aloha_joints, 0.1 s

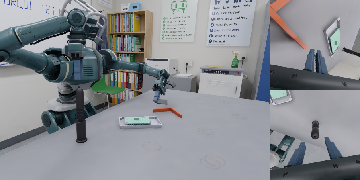R joints 139 73 -107 117 -63 110 12, 329 -328 279, -1 0 -100, 58 -81 -1, 52. L joints 66 63 -73 101 -63 61 21, 457 187 76, 4 -70 -71, -11 -71 70, 6. Torso joints 279. Base. Camera 856 -839 379, -46 86 -22, 88 48 2
[1.157, 1.102, -1.268, 1.769, -1.104, 1.073, 0.372, 0.05, 2.431, 1.269, -1.863, 2.041, -1.095, 1.926, 0.207, 0.47, 0.279, 0.000, 0.000, 0.000]

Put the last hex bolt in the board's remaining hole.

[1.114, 1.029, -1.242, 1.750, -1.065, 1.010, -0.010, 0.03, 2.432, 1.267, -1.863, 2.039, -1.094, 1.928, 0.208, 0.47, 0.278, 0.000, 0.000, 0.000]
